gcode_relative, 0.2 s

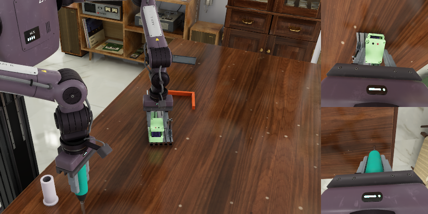R 455 -302 212, 0 0 -100, 0 -100 0, 36. L 483 192 89, 0 0 -100, -91 -42 0, 50. Base. Camera 857 -836 873, -28 79 -54, 93 36 4

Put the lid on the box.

T1 G91 G1 X0.0 Y0.0 Z0.0 A0.0 B0.0 C0.0 S26.2
T2 G91 G1 X-0.5 Y0.1 Z-8.4 A0.0 B0.0 C0.0 S40.4
